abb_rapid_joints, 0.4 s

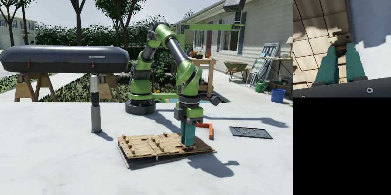R joints -18 46 -1 76 -17 68 69, 497 156 52, 0 0 -100, 95 32 0, 17. Camera 1157 4 359, -97 2 -24, 2 100 1
MoveAbsJ [-18.1,46.3,-1.3,75.5,-17.4,68.3,69.3], vmax, fine, tool0;
g_MoveTo 17.2;

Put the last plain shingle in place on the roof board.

MoveAbsJ [-18.0,46.3,-1.2,75.8,-17.2,67.9,69.3], vmax, fine, tool0;
g_MoveTo 14.5;
